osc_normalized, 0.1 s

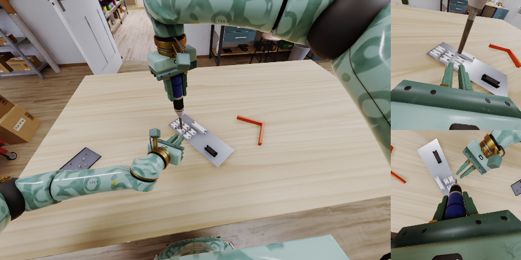R 530 3 263, 1 0 -100, -47 88 -1, 33. L 504 18 75, 80 -44 -40, -48 -88 0, 13. Base. Camera 179 -9 519, 62 -8 -78, -12 -99 0

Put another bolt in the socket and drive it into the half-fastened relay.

[0.000, 0.000, 0.000, 0.000, 0.001, 0.007, 0.58, -0.022, 0.017, 0.007, 0.006, 0.005, 0.007, 0.76, 0.000, 0.000, 0.000]
